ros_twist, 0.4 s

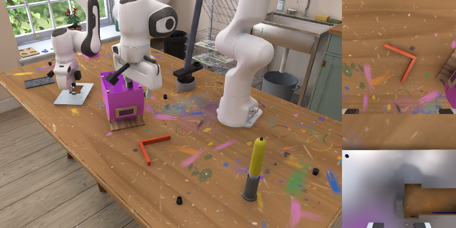R 489 -320 60, -4 -4 -100, -73 -68 6, 30. L 527 286 291, 0 0 -100, 0 -100 0, 80. Camera 1031 974 735, -58 -61 -54, -73 69 0

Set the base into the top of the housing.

right_twist: {linear: {x: -0.001, y: 0.001, z: -0.057}, angular: {x: 0.00, y: 0.00, z: 0.00}}
right_gripper: {position: 0.030}
left_twist: {linear: {x: 0.000, y: 0.000, z: 0.000}, angular: {x: 0.00, y: 0.00, z: 0.00}}
left_gripper: {position: 0.080}
